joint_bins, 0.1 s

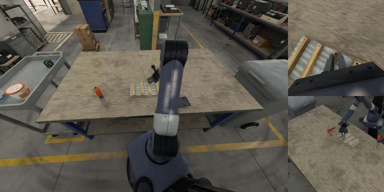R joints 30 49 85 50 32 -90, 589 -205 46, 53 16 -83, 33 -94 2, 14. Torso joints 430. Base. Camera 9 121 688, 55 -25 -80, -42 -91 0

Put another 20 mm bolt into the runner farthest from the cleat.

128 127 128 126 129 130 33 128 128 128 128
